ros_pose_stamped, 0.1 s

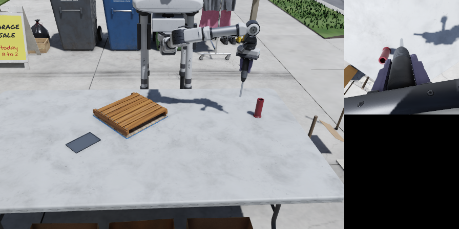R 638 390 1068, 0 -1 -100, -52 -85 1, 34. Base. Camera 2082 -106 1727, -84 7 -54, 6 100 2
pose: {position: {x: 0.6377, y: 0.3898, z: 1.0684}, orientation: {x: 0.963, y: -0.270, z: -0.001, w: 0.003}}
gripper: {position: 0.0338}
base: {forward: 0.0000, left: 0.0000, turn_left: 0.000}

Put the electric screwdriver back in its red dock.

pose: {position: {x: 0.6321, y: 0.4416, z: 1.0654}, orientation: {x: 0.939, y: -0.345, z: 0.003, w: 0.001}}
gripper: {position: 0.0204}
base: {forward: -0.0001, left: 0.0002, turn_left: 0.000}
